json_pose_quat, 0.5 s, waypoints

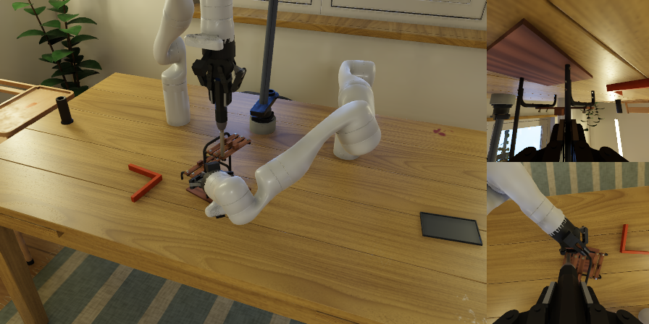R 483 51 364, 1 0 -100, -10 -100 0, 30. L 472 -6 96, -69 -59 -42, 64 -76 0, 6. Camera 1344 449 814, -77 -30 -57, -36 93 -1
{"right": {"position": [0.483, 0.051, 0.364], "rotation": [0.002, -0.999, 0.049, -0.003], "gripper": 0.030}, "left": {"position": [0.472, -0.006, 0.096], "rotation": [0.187, 0.791, 0.287, -0.507], "gripper": 0.006}}

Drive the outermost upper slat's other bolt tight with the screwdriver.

{"right": {"position": [0.484, 0.052, 0.357], "rotation": [0.000, -0.999, 0.049, -0.001], "gripper": 0.020}, "left": {"position": [0.471, -0.005, 0.088], "rotation": [0.186, 0.793, 0.289, -0.502], "gripper": 0.000}}
